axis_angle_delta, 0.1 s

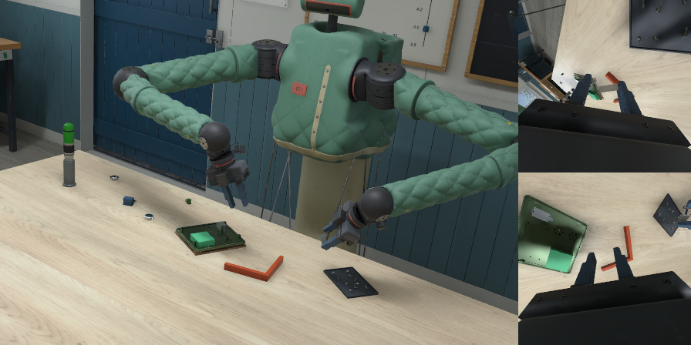R 677 101 164, -23 32 -92, -20 91 36, 32. L 598 359 116, -11 -66 -74, 78 41 -48, 47. Base. Camera 2083 1066 898, -79 -51 -35, -57 82 9

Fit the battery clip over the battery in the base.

right position: -0.7 1.6 1.3; rotation: 0.14 0.54 -0.83 9.4
left position: 1.1 -5.5 1.2; rotation: -0.57 -0.59 -0.58 15.3; gripper: 4.3
base: 0.0 0.0 0.0
